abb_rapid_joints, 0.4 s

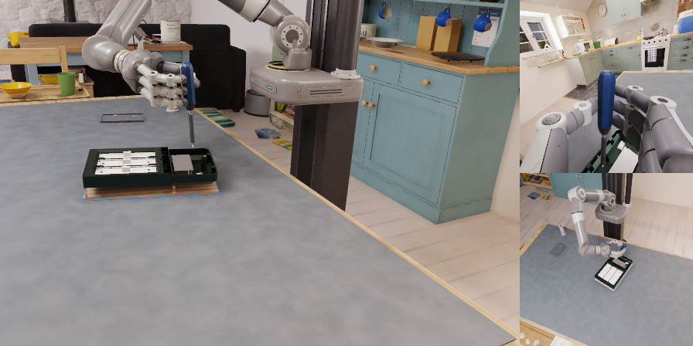R joints 20 54 39 94 12 98 -57, 491 302 246, -55 82 -16, 82 51 -25, 21, tips 0 -24 176, 30 20 178, 0 20 178, -30 20 177. Torso joints 704. Base. Camera 809 1403 490, -40 -84 -37, -91 41 5
MoveAbsJ [20.0,53.7,38.6,94.0,12.2,98.0,-56.6], vmax, fine, tool0;
g_MoveTo 20.7;
Set_thumb [0.0,-24.3,175.7];
Set_index [30.3,19.6,177.8];
Set_middle [0.0,19.7,177.8];
Set_ring [-30.3,20.4,177.3];
Set_torso [703.6];
Set_base [0.0,0.0,0.0];

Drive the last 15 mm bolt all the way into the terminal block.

MoveAbsJ [20.0,61.4,44.3,92.6,10.9,97.8,-68.9], vmax, fine, tool0;
g_MoveTo 5.8;
Set_thumb [0.0,-4.9,168.5];
Set_index [30.3,9.6,174.8];
Set_middle [0.0,6.8,172.9];
Set_ring [-30.3,9.4,173.4];
